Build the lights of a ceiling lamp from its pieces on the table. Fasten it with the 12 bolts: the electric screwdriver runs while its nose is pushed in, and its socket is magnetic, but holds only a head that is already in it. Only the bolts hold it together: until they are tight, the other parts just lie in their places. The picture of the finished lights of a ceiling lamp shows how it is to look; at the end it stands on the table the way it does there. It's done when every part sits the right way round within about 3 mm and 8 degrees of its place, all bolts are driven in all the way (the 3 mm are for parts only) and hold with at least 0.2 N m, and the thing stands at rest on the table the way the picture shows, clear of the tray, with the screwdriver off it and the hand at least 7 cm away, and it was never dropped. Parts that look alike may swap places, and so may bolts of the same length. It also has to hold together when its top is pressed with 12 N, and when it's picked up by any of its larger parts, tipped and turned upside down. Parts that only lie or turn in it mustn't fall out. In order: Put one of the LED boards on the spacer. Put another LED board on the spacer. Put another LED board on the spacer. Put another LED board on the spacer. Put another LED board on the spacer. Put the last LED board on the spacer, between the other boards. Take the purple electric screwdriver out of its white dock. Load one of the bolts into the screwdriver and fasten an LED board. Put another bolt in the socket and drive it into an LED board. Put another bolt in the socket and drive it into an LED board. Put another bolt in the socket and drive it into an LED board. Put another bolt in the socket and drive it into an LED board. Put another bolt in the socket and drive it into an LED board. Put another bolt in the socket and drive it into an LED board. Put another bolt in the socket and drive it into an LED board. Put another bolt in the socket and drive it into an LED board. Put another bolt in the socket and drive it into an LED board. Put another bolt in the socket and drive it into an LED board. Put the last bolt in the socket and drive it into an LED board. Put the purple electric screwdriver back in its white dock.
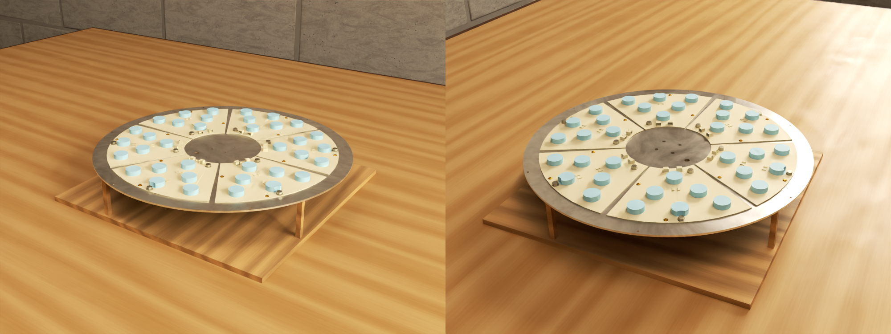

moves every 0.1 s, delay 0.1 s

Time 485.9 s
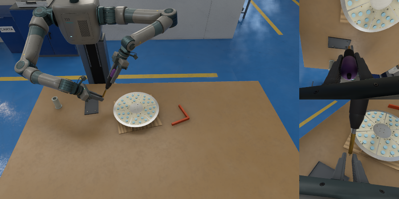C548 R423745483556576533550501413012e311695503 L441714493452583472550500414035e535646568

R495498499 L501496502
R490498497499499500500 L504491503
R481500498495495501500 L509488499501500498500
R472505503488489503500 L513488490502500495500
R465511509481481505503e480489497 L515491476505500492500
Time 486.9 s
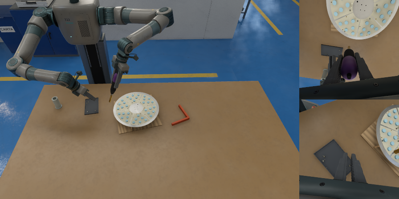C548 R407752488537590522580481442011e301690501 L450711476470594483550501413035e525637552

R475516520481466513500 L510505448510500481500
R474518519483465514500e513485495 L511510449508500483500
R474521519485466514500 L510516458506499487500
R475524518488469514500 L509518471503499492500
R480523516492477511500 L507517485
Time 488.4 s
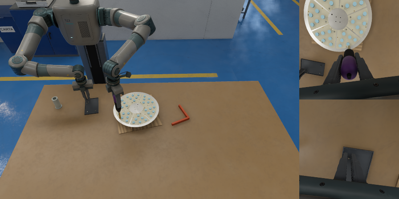C548 R391768500499600499599501517011e308685499 L456722449500600500550500414035e497635522

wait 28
R499501501500502500500 L499498502
R500504501500504500500e502501501
R500506501500504500500 L500499502
R500505500 L501499502
R499504501 L501500502
R500502501 L500500502
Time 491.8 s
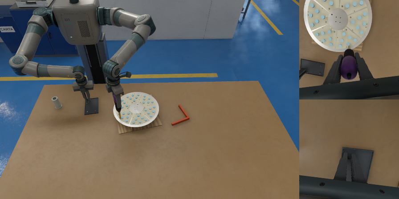C548 R391770500499600500599501513011e308685499 L456722450500600500550500414035e497635522

R500502501 L499500502
R499502501 L498500502
L498501502
R498501501
hold
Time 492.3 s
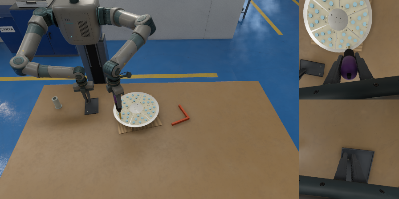C548 R392771500499600499599501513011e309686500 L457723450500600499550499414035e498635523

hold
hold
hold
hold
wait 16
R499501501500500500497
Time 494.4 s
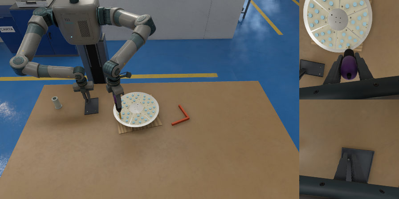C548 R392771500499600500599501513011e308686500 L456723450500600499550499414035e497635522

hold
R498501501500500500497
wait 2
R498501501500500500505
hold
L499499501
L498497500
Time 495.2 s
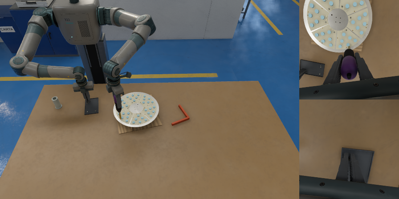C548 R392771500500600500599500513006e308686500 L456723450500600499550499414035e497635522

L498496500
hold
L499497501
L499498502
R499497501 L500500502
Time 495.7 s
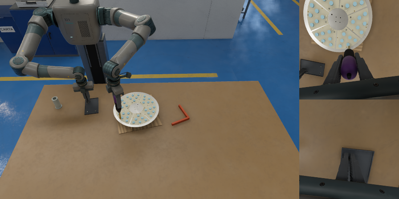C548 R392771500500600500599500513006e308686500 L456723450500600500550500414035e497635522

R500491500
R507488498 L499500501
R515490496
R517496496
R515502497
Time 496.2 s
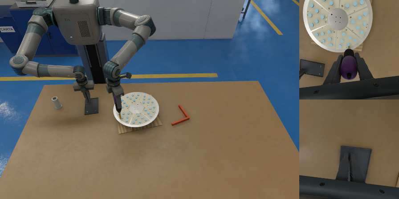C548 R394768499500600500599500513006e310685499 L456724450500600500550500414035e497636522

R509506499 L499498501
R504508501
R500507501
R499503501499500500514
R499501500499500500506
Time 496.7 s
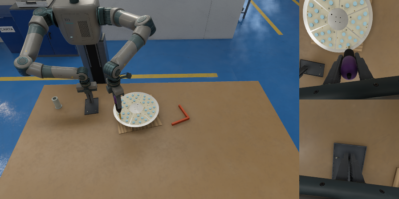C548 R398771498499600500599501513006e314687500 L456724450500600500550500414035e497636522

hold
R499500501500500500495
hold
hold
hold
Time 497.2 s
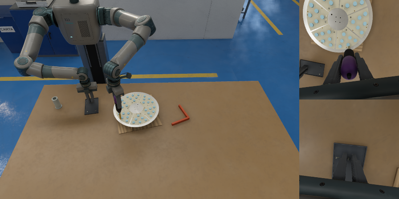C548 R398771498499600500599501513014e315687500 L456724450500600500550500414035e497636522

hold
hold
R499500501500500500503
R499500501500500500503
R500500501500500500497
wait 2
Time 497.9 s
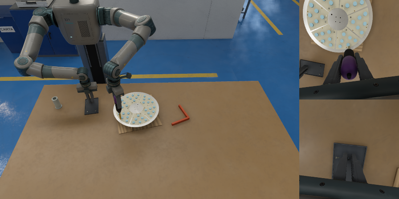C548 R398771498499600500599501513012e315687500 L456724450500600500550500414035e497636522

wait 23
R499497501500498499500 L499499501
R499493501500494499500 L499502502
R499491501500484500500 L498504501
R499493501500473500500e502489497 L498505501
R499496501500464500500 L499505501
